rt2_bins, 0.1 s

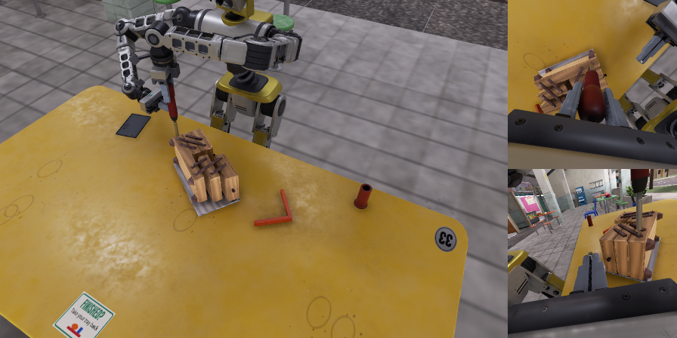R 316 -135 163, 0 99 -11, 100 0 0, 2. L 425 -35 332, 1 -2 -100, -94 -34 -1, 34. Base. Camera 1148 668 1008, -60 -32 -73, -47 88 0

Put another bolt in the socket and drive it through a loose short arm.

0 128 128 128 128 128 128 254 122 123 135 128 128 128 254 128 128 128
